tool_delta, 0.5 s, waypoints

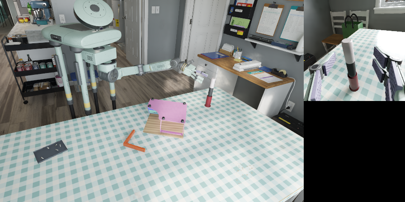R 394 550 1249, 80 25 -55, -58 9 -81, 76. Base. Camera 777, 2 52 85, 100 -3 0

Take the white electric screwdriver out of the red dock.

R401499524502528490500 B500500500
